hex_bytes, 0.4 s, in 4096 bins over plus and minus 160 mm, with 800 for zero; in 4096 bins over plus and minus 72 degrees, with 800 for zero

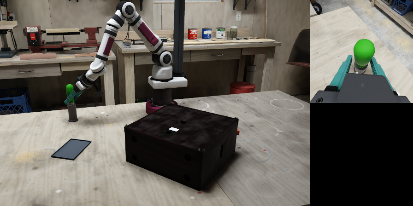R -408 445 1270, -65 71 27, 39 0 92, 47. Camera 553, 0 34 94, 100 0 0

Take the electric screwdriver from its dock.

800800800800800800EC2
